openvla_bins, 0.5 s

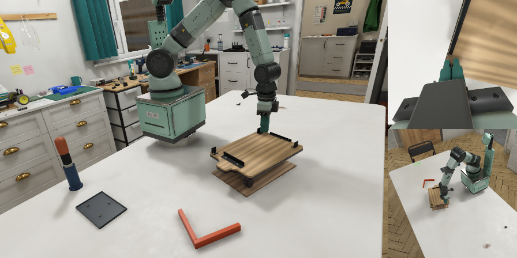R 285 -2 948, 8 91 41, -45 40 -80, 6. Camera 517, -8 -91 -41

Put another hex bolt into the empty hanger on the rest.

128 131 129 128 128 129 0
